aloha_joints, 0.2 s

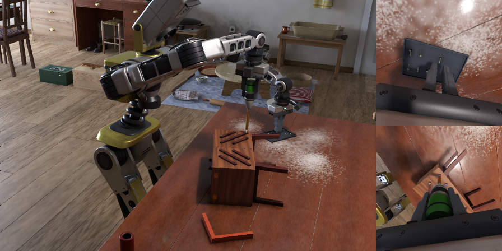R joints 117 -9 -98 65 -60 91 -18, 414 116 312, 0 0 -100, 100 0 0, 37. L joints 80 70 -101 83 -91 70 -14, 434 454 46, -1 0 -100, -45 -89 0, 12. Torso joints 385. Base. Camera 987 -1352 885, -45 79 -41, 86 50 2
[1.401, 1.224, -1.757, 1.443, -1.586, 1.224, -0.244, 0.11, 2.041, -0.163, -1.711, 1.132, -1.056, 1.583, -0.307, 0.33, 0.385, 0.000, 0.000, 0.000]

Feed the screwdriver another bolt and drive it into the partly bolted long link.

[1.401, 1.225, -1.757, 1.444, -1.587, 1.223, -0.244, 0.10, 2.045, -0.152, -1.708, 1.151, -1.055, 1.579, -0.299, 0.00, 0.385, 0.000, 0.000, 0.000]
